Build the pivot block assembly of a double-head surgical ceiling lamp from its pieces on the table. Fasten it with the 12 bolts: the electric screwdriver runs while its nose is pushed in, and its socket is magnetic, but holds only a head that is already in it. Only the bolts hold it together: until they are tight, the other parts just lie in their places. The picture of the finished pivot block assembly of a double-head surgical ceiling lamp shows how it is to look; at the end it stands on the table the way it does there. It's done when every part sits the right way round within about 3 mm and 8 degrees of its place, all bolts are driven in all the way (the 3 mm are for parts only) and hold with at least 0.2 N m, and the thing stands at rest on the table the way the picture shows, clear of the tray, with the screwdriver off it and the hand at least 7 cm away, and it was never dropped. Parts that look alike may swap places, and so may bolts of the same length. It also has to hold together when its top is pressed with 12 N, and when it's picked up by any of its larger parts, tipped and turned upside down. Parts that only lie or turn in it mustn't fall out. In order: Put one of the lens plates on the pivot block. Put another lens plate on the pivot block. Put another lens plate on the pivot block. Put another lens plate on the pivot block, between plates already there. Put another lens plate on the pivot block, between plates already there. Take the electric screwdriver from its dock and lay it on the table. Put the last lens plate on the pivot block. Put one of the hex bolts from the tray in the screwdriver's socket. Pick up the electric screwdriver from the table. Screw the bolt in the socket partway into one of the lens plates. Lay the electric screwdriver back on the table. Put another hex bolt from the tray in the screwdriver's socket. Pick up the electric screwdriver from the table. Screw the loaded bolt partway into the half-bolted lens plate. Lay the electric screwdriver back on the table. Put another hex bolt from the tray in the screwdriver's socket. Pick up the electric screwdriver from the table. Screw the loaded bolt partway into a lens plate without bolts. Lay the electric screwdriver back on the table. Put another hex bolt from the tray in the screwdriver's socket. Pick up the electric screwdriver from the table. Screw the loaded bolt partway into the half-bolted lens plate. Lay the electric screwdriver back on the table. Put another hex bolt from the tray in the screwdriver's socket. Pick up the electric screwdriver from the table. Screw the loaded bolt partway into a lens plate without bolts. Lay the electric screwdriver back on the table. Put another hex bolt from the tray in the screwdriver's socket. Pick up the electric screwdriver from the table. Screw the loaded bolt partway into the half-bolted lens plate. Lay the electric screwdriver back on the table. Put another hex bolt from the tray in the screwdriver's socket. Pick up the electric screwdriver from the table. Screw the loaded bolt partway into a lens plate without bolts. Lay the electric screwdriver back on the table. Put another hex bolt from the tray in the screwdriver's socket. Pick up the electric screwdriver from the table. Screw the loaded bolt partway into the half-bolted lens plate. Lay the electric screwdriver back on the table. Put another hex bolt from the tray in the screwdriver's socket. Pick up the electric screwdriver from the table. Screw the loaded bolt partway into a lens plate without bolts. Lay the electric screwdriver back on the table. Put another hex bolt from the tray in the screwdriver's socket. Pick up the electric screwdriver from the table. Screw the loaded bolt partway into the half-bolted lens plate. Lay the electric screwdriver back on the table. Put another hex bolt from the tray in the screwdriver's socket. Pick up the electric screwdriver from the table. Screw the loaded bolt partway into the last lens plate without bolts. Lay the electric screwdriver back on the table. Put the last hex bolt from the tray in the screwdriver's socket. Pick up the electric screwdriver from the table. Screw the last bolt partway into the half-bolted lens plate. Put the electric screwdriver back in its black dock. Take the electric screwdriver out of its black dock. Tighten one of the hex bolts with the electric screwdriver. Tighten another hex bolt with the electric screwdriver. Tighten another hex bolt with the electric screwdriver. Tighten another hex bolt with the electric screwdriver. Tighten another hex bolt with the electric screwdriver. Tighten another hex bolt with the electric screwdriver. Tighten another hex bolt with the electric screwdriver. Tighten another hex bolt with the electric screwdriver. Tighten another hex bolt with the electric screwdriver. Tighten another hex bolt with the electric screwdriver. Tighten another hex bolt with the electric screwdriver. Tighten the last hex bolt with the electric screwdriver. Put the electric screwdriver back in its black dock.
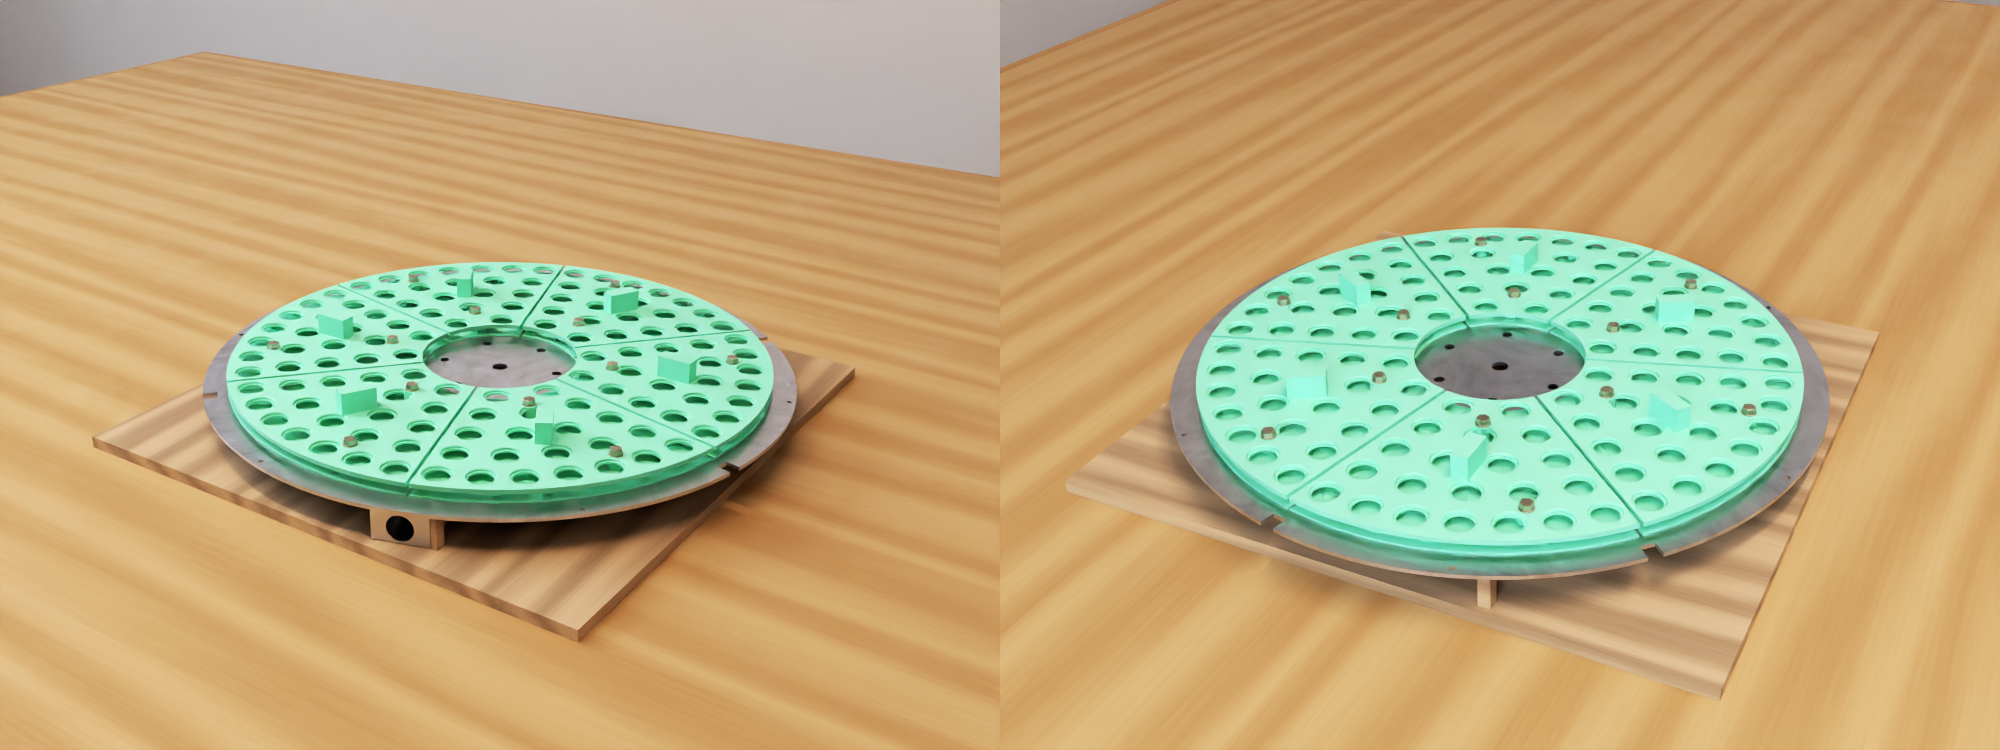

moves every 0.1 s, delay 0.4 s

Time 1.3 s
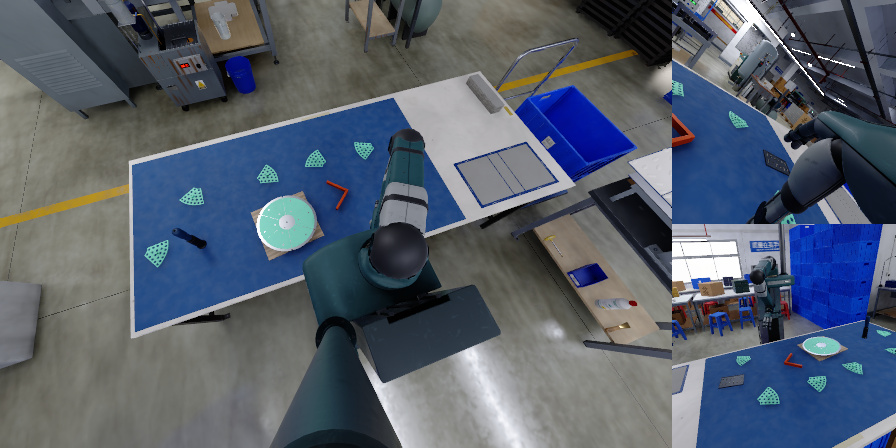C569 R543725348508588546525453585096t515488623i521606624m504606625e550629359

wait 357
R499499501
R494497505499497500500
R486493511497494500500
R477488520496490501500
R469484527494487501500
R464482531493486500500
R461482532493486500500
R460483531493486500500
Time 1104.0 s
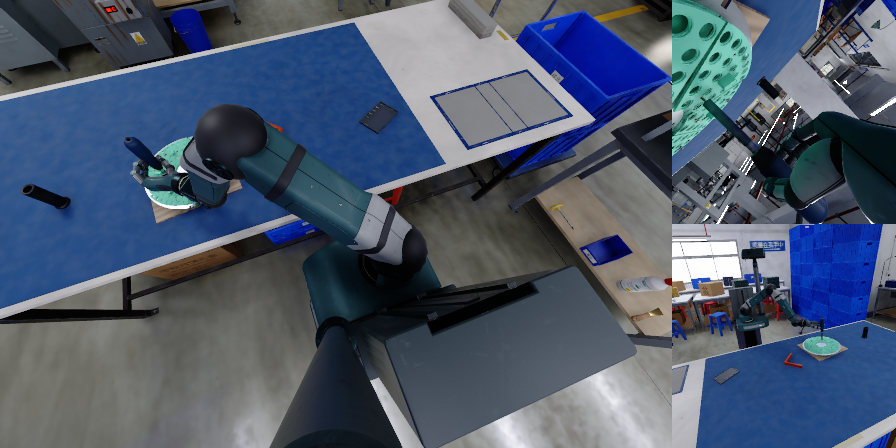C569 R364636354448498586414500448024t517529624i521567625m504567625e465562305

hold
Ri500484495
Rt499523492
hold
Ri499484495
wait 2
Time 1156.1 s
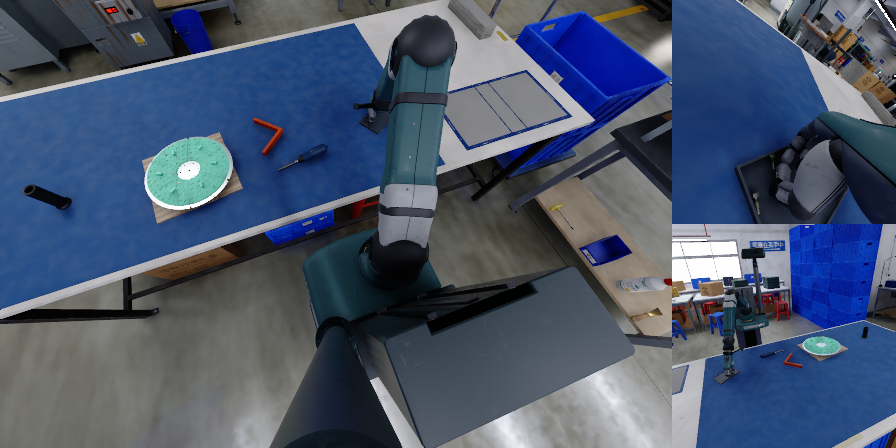C569 R537677437494600503516498599000t518539604i519555605m507544568e535560347

hold
Rm500501499
hold
R500502499
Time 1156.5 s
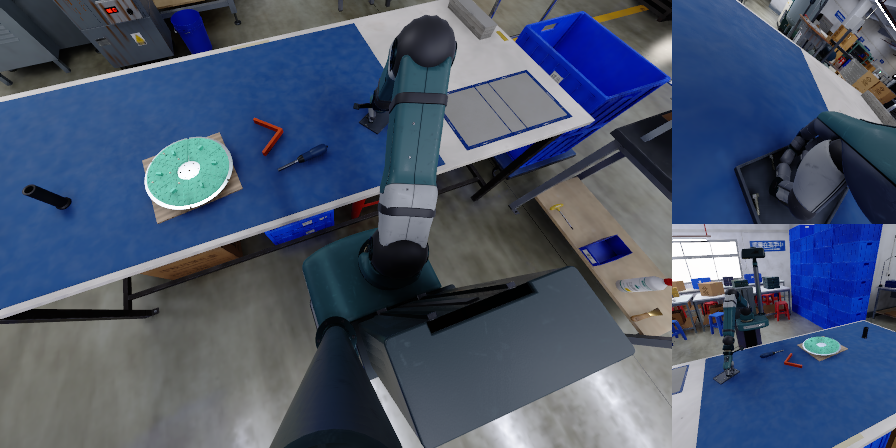C569 R537677437494600503516498599000t518540604i519555606m507544564e535560347

R500501499
R500498499
R500495499t500502500i500498500
R500493500
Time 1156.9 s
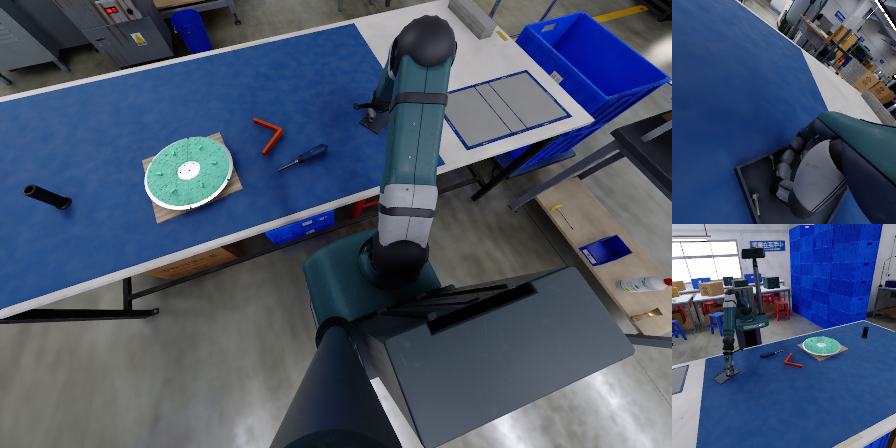C569 R537677437494600503516498599000t518540604i519554606m507545563e535560348

R500494500i500498499
Rt500503499i500497499
hold
hold
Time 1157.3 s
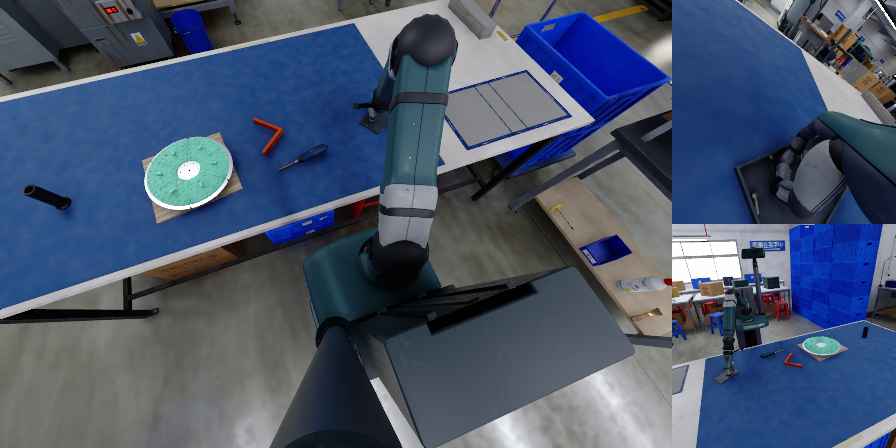C569 R537676437494600503516498599000t518540605i519554606m507545563e535559347

hold
Ri501496498
hold
hold
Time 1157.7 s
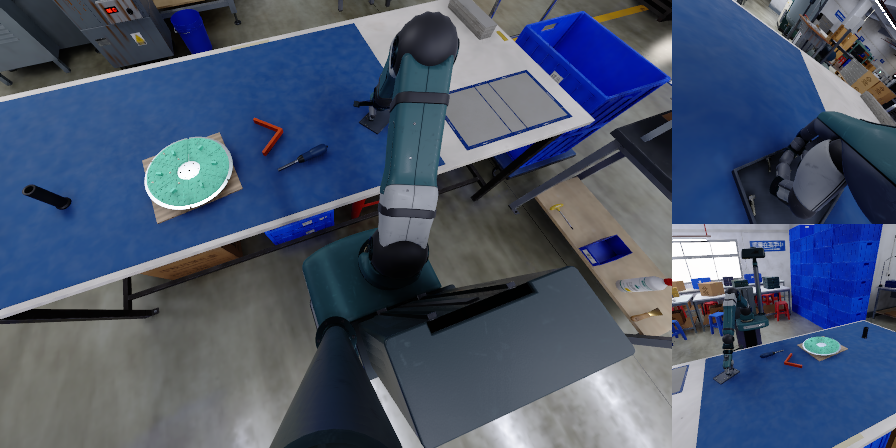C569 R537675437494600503516498599000t518541605i519554607m507545563e535558346

hold
hold
hold
hold
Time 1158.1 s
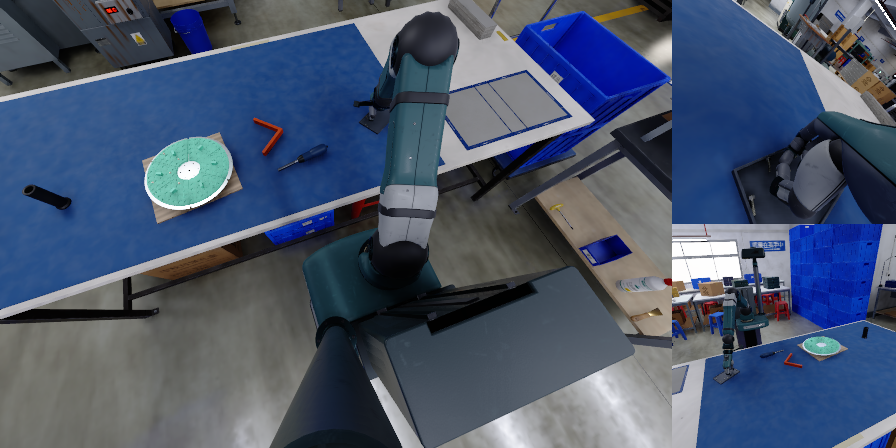C569 R537675437494600503516498599000t518541606i519554607m507545563e535558346

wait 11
Rt501503499
hold
hold
hold
hold
hold
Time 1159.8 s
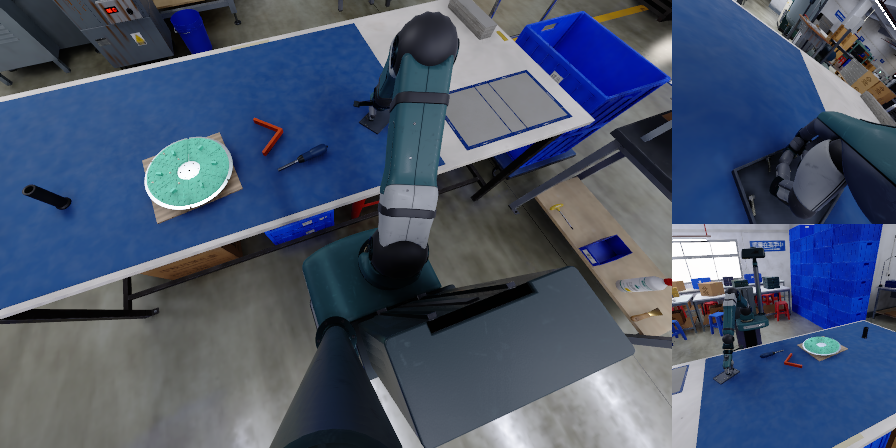C569 R537675437493600503516498599000t518541606i519554607m507545563e535558346

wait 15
R500498500
R499491500
R498481499
R491471498501499500500
R481464496501497500500
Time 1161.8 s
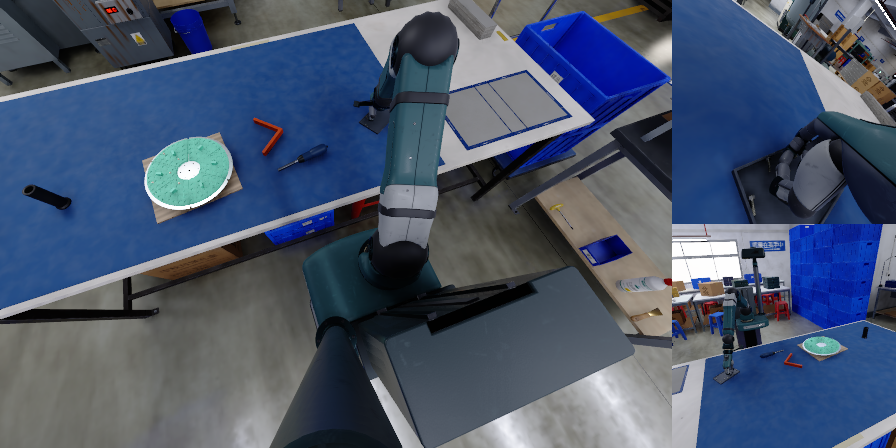C569 R537675437493600503516498599000t518541606i519553607m507545563e535558346

R467472493501494500500
R455487489501493501500
R447497486501492501500
R445500484501491501500
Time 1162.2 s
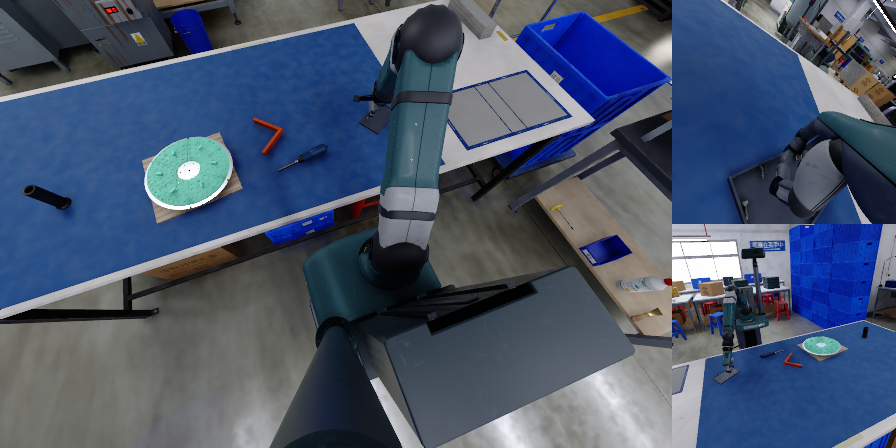C569 R535668436493600503516498599000t518541606i519553607m507545563e534554343

R445499482501491501500
R446500480501491501500
R447500478501491501500
R447501477501491502500
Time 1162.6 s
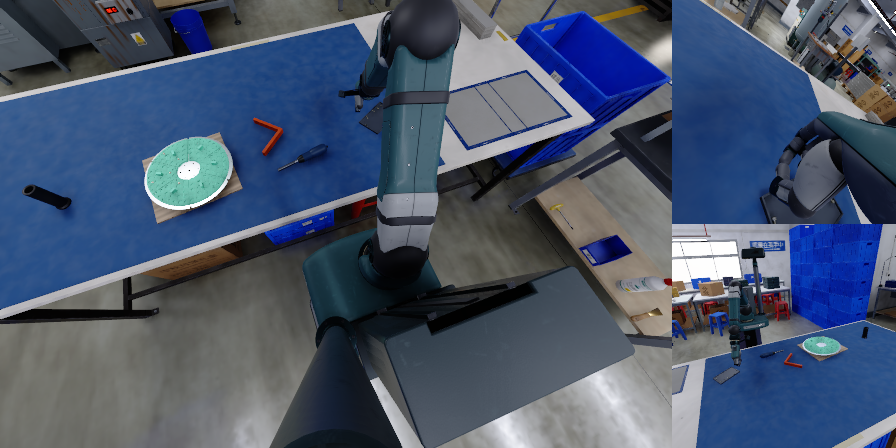C569 R519660432492600504506496600000t518541606i519553607m507545563e528548337

R448501476501491502500
R449501474501491502500
R450500471501490502500
R451500469501490502500
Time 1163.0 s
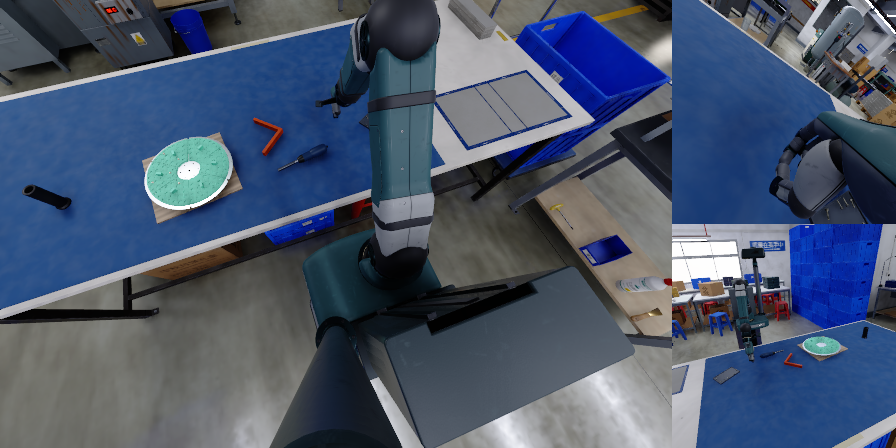C569 R497660425490599505492494600000t518541606i519553607m507545563e519546334

R454500467500490502500
R455499465500491502500
R457499462500490502500
R458499460501490502500
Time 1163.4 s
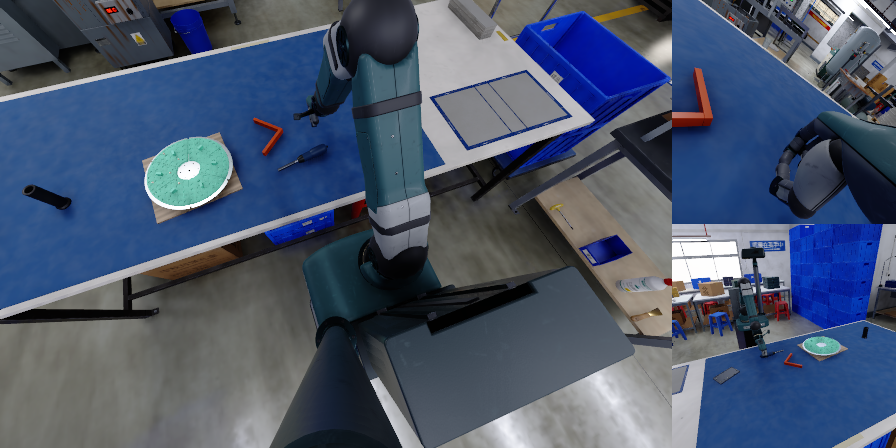C569 R476660414487599506479492598000t518541606i519553607m507545563e512544330

R460500459501490502500
R462501459500491502500
R468506465500492502500
R474514472500494502500
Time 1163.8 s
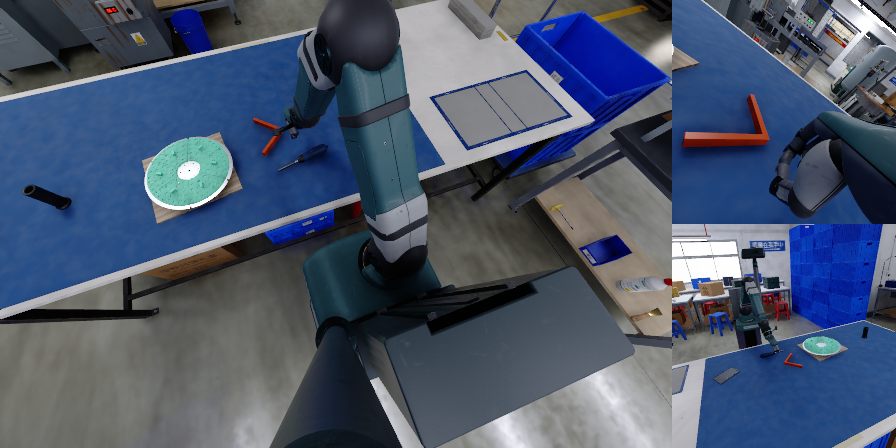C569 R456660398484599504464490593000t518541606i519553607m507545563e504542322

R483522482500496501500
R490525491
R496523496500499500500
R498517498
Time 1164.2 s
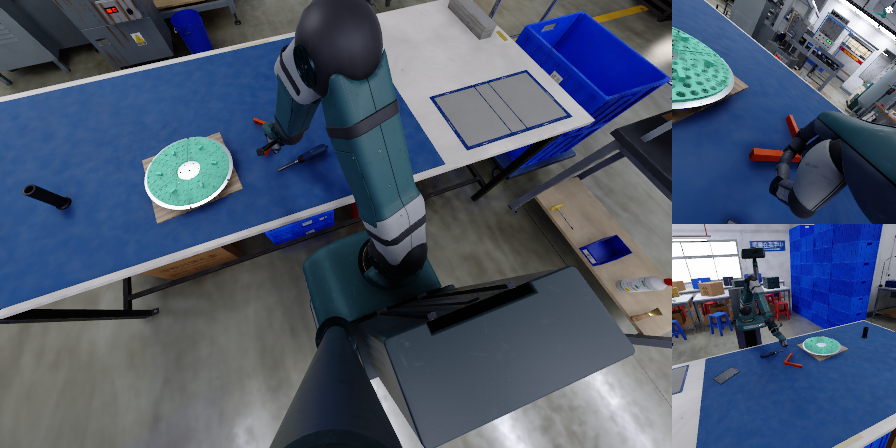C569 R443661385482598503454488588000t518541606i519553607m507545563e500541319

R500509499
R500503500
hold
R500500500
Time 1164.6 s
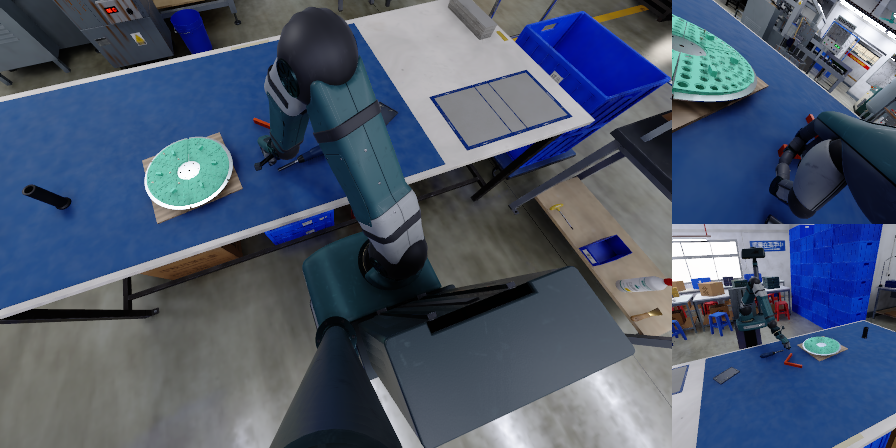C569 R438670380481598503451488586000t518541606i519553607m507545563e494546322

hold
hold
hold
hold
hold
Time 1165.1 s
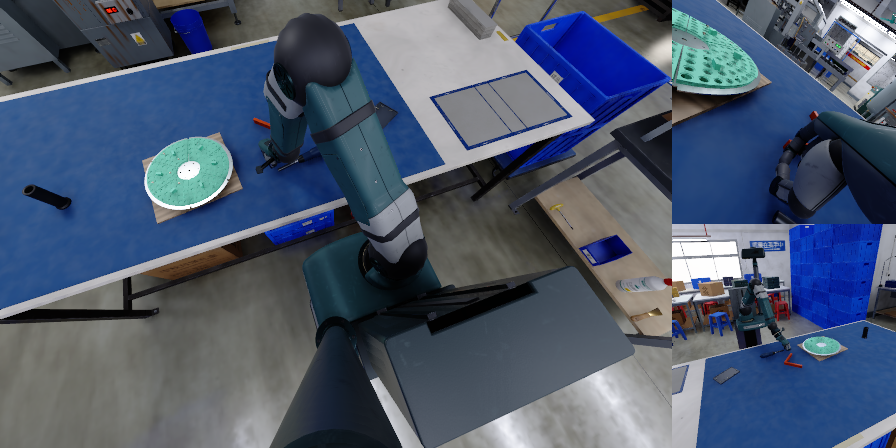C569 R438673380481598503451488586000t518541606i519553607m507545563e493548323

hold
Rt501504498
R501501497498500499500t501506497i501494496
R503501495495501497500
R503502493493501495500
R503502493492501495500
R503502493492501495500
R504501493492501494500
R504502493491501494500
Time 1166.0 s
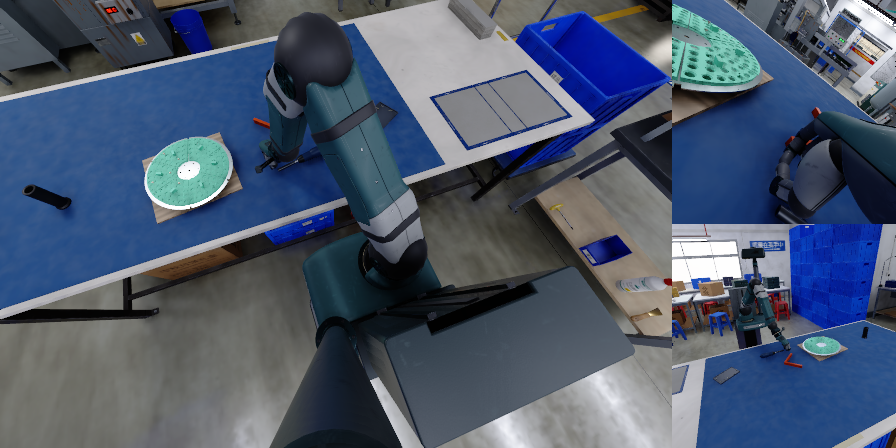C569 R439673378483599498451493587000t518541606i519553607m507545563e493547323

R504502493492501494500
R504502493492501494500
R504502493492502494500
R504503495494502496500
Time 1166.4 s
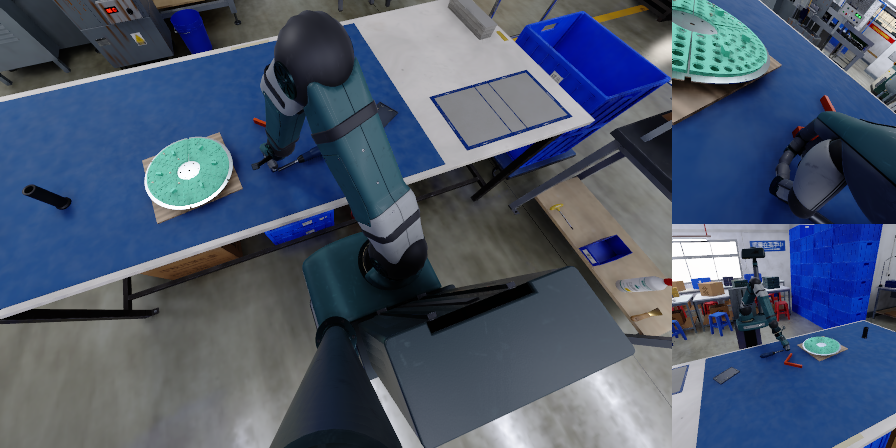C569 R441674375491599487452507588000t518541606i519553607m507545563e493546322

R504503497496501497500
R504502500
R503500501499500499500
R503500501
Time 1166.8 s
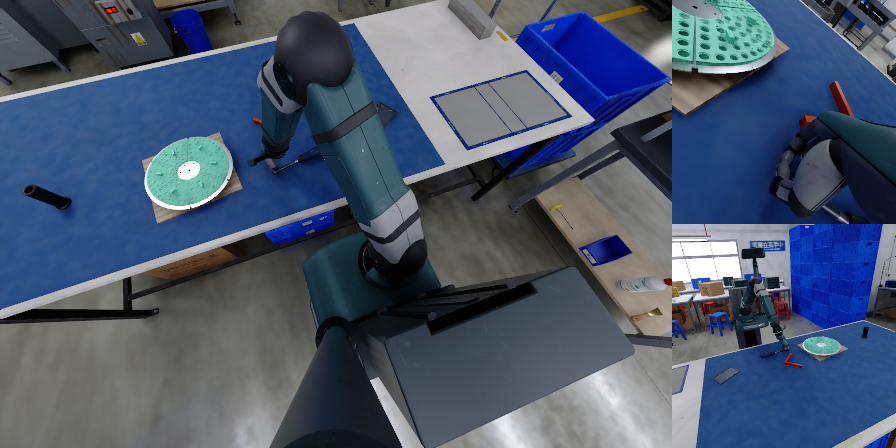C569 R442675371498597475455521587000t518541606i519553607m507545563e493546322

hold
R501501501
R501501501501500501500
R501500500504500503500i501493496
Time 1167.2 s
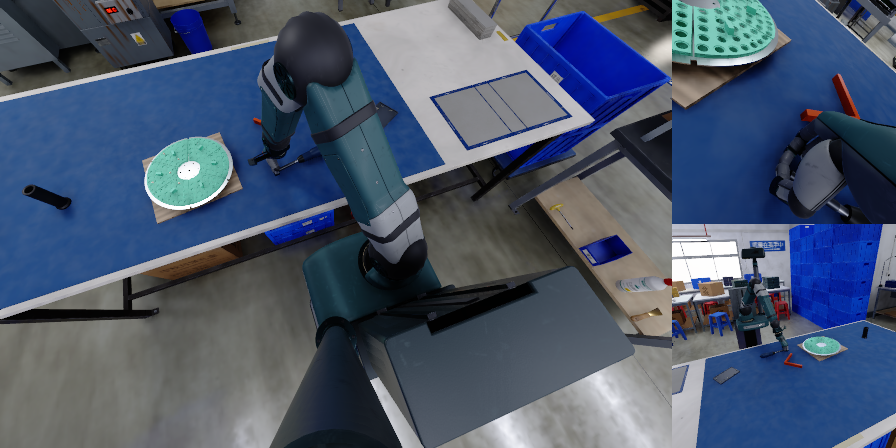C569 R444676371501596473456525587000t518541606i519553607m507545563e493547322

R502499499508499506500
R502500499512498508500
R501501499514497510500
R501501498514497510500
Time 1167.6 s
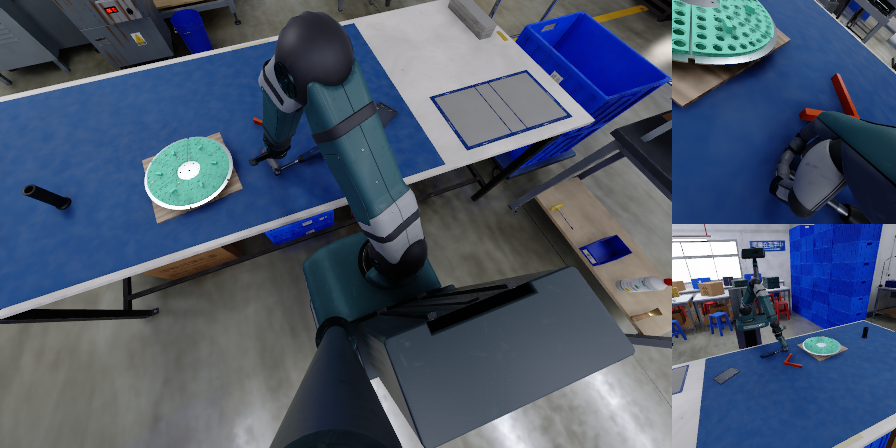C569 R444676371500597474456523587000t518541606i519553607m507545563e493547322

R501500498514497510500
R501500499514498509500
R501500499513498508500
R501500499510498506500
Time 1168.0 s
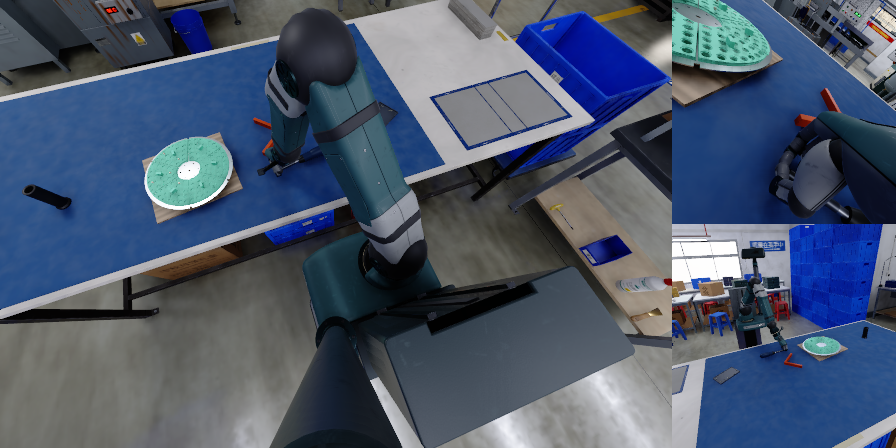C569 R444676372488599491452502588000t519541606i519553607m507545563e494546322

R501500499507499504500
hold
R501500500499501500500
R501500500497501498500
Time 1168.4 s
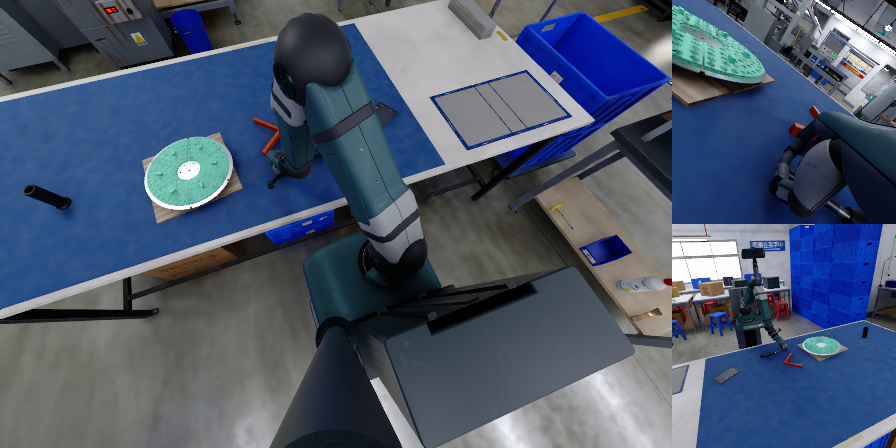C569 R444676372477597509450480584000t519541606i519553607m507545563e493547323

R500500501497501498500
R499500500498500499500
R498499499
R497499498
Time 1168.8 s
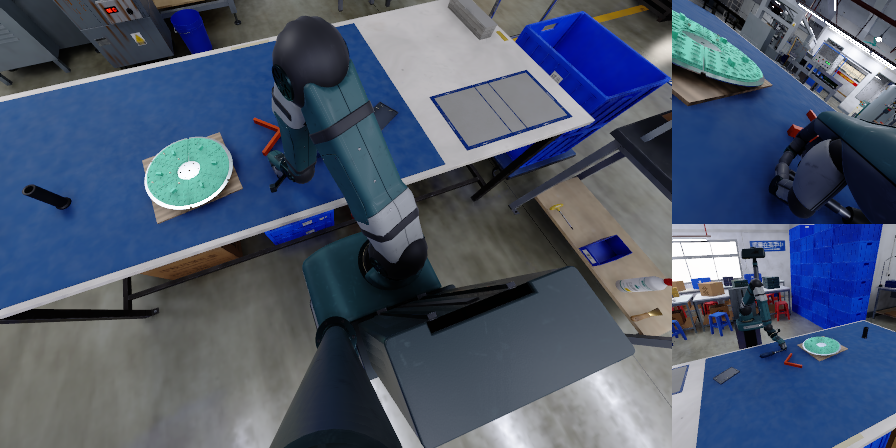C569 R445676372475596512450477583000t519541606i519553607m507545563e492548324

R497500499
R497501499
R497501499500500500500
R498500499t500506497
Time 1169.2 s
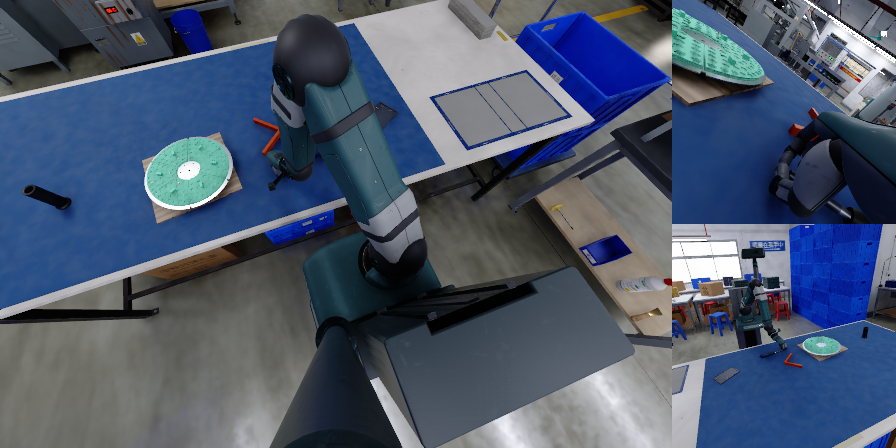C569 R444676372476597510450479584000t519541606i519553607m507545563e492548323

R499500499500500500500
hold
R500500500
hold
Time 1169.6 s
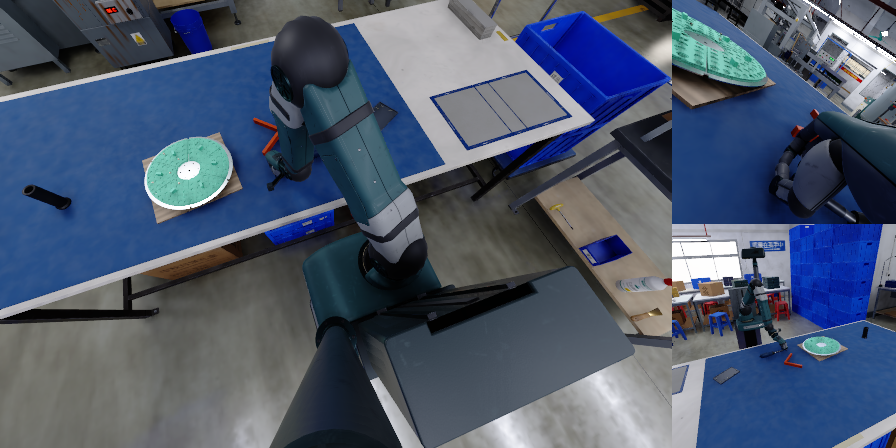C569 R443676371476597509449479584000t519541606i519553607m507545563e492548323

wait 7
R503500498
R507500494
R509500495
R507501499500501500500
R504501502
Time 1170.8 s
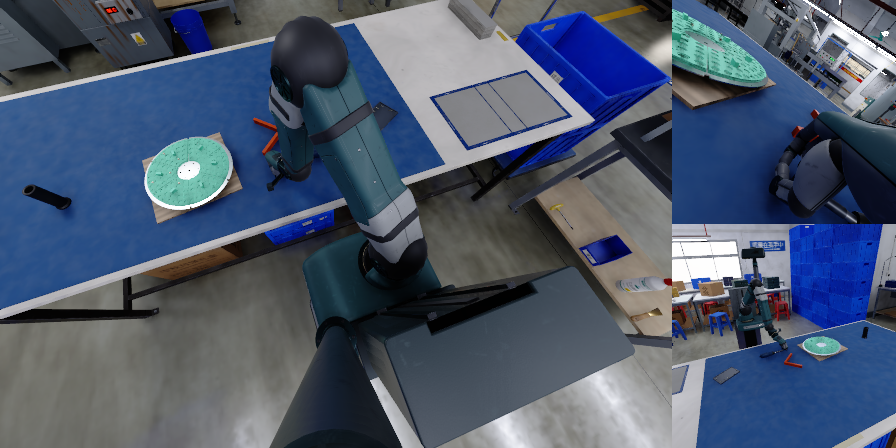C569 R443676371476597509449479584000t519541606i519553607m507545563e491548323

R501500503
R499499504t499506497
R498500504
R497500503
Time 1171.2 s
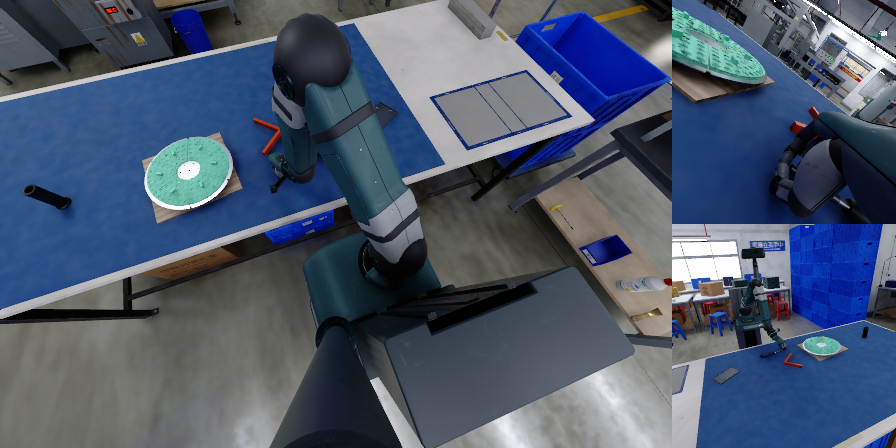C569 R446676370476597510450479584000t519541606i519553607m507545563e492547323

R496499500
R495498500500499500500
R494498503
R495499505
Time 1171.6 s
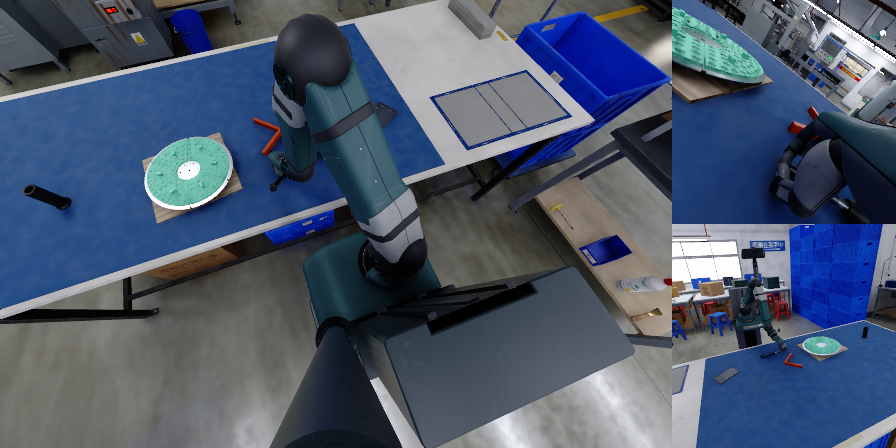C569 R445676371476597510450479584000t518541606i519553608m507545563e492548323

hold
R500500501
hold
hold
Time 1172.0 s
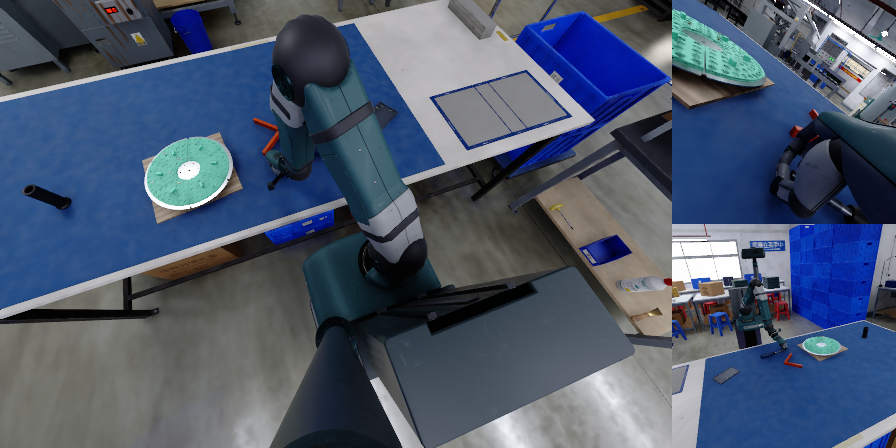C569 R443676372476597509450479584000t518541606i519553608m507545563e492548323

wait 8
R501500501502500501500
R503501501504500503500
R503501501504500502500
R503501501
hold
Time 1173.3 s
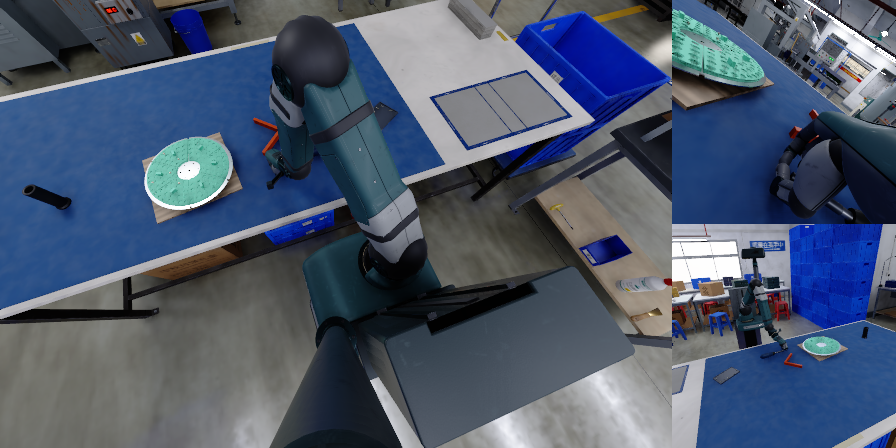C569 R443676373476597509450479584000t518541606i519553608m507545563e492548323

hold
R501501501496501497500
R501500501491502494500
R500499501487502492500
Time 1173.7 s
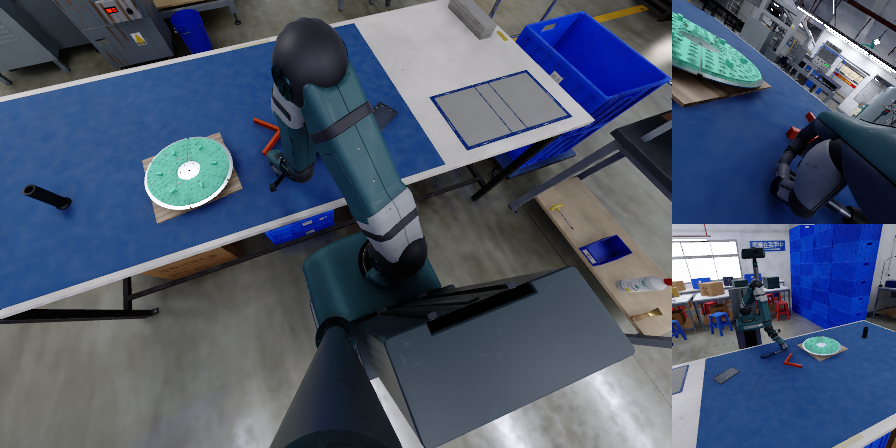C569 R444676373474596514450474583000t518541606i519553608m507545563e492549324

R500499501486503491500
R500500501486503491500t501506497
R500500502486503490500
R500500502486502490500
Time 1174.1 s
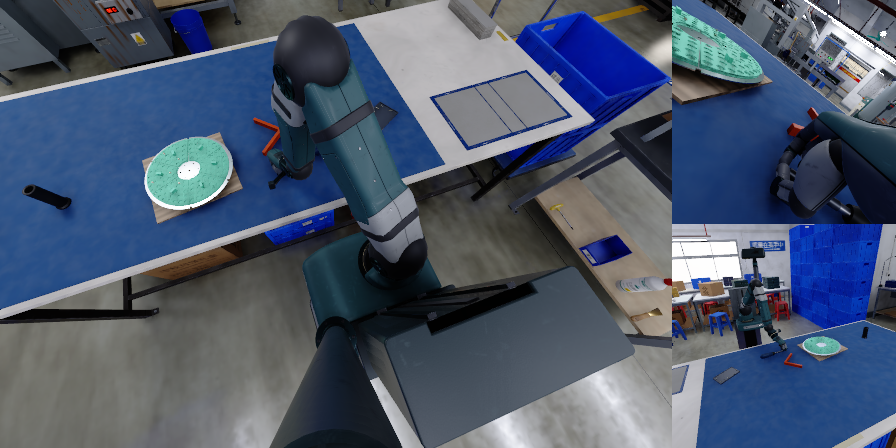C569 R444676373478597508450482585000t517541606i519553608m507545563e492548324

R500500502487502491500
R500499501490502493500
R500500501494501496500
R501500501
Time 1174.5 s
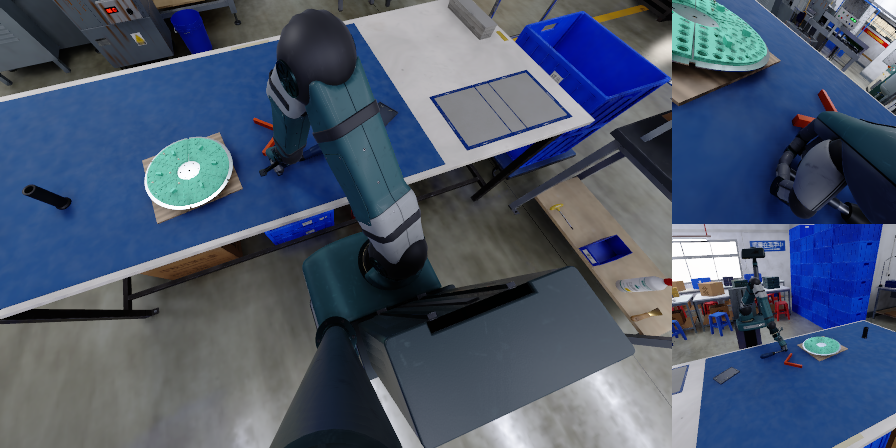C569 R445676373490599488453506588000t517541606i519553608m507545563e494546322

R501500501501500501500
R501500500503500502500
R501500500503499502500
R500500499
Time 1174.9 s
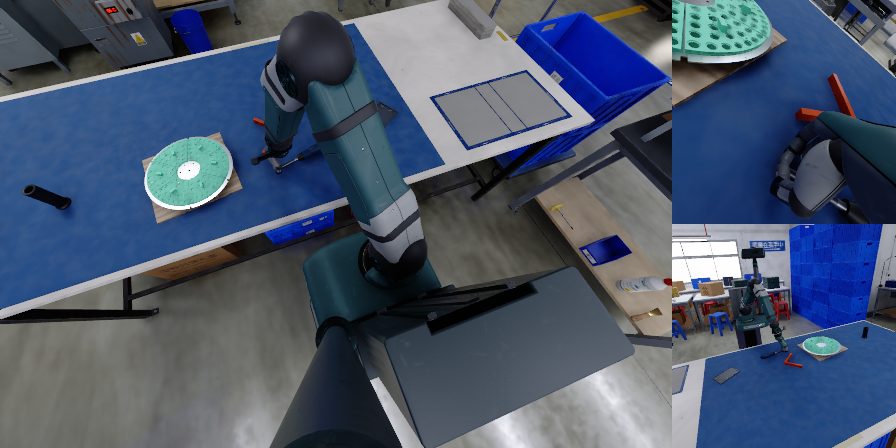C569 R445676373500597474457523587000t517541606i519553608m507545563e493547323

R498500499
R497500498
R496500498
R497500498500500501500
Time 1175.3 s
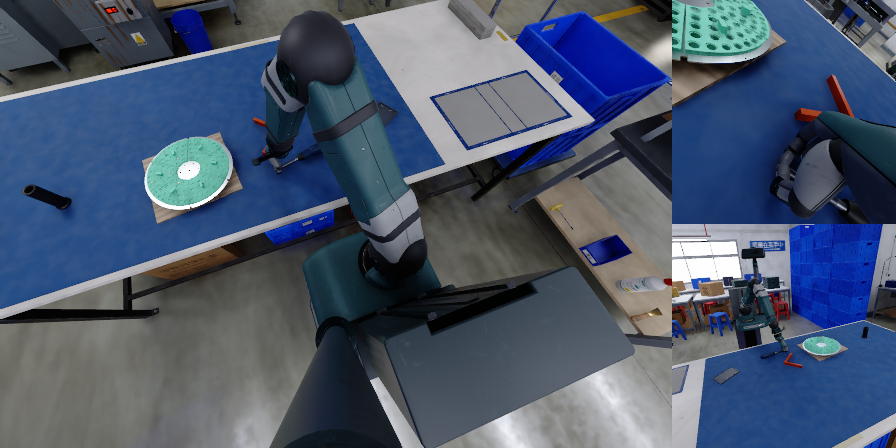C569 R445676373499597477456520587000t518541606i519553608m507545563e494547323

R497500498
hold
hold
hold
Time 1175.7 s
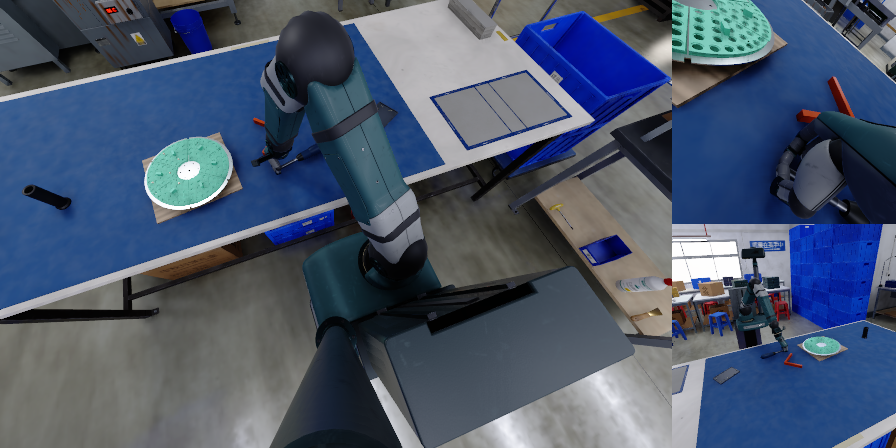C569 R444676373498597477455520587000t517541606i519553608m507545563e493547323

hold
hold
hold
hold
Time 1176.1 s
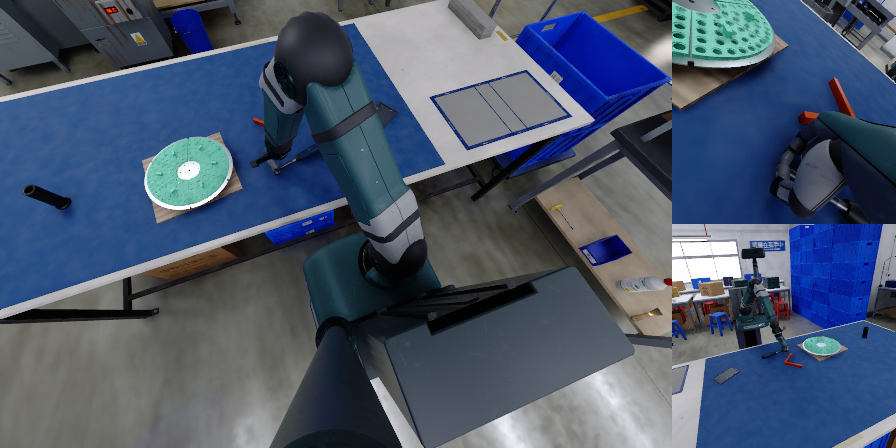C569 R443676372498597477455519587000t517541606i519553608m507545563e493547322

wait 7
Rt501505497i501494496
Rt501502499i501497498
Rt500499500i500501500
Rt500497500i500503500
Rt500496500i499504500
Ri499504500m500500501
Rm500499505
Rt500499500m500498507
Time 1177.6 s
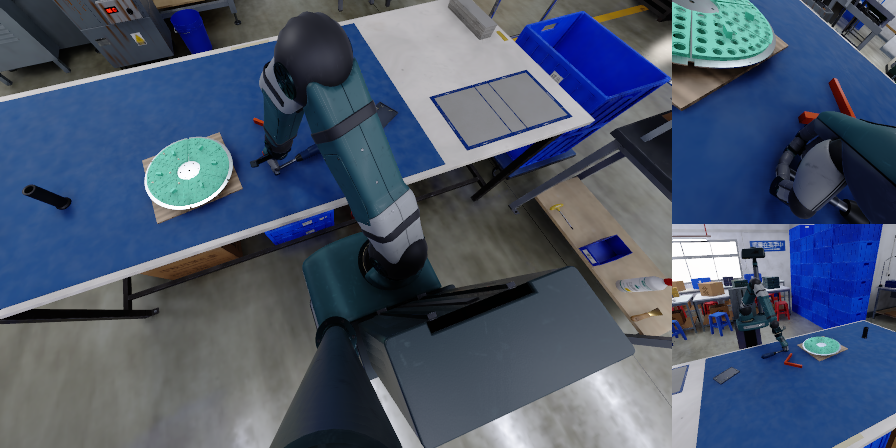C569 R443676372498597477455519587000t518540606i519553608m507545563e493547322

Rt500498500i500501500m500498507
Rm500500506
Rm500500505
R499500500m500500502
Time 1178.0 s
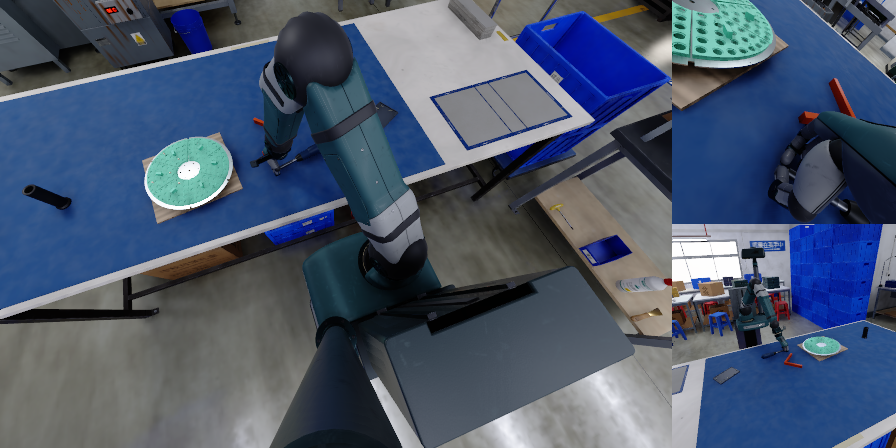C569 R443676372498597477455519587000t518537606i518558608m507545565e493547323

R498499499m500500502
R496499498500499500500
R495498497500498500500
R495495497
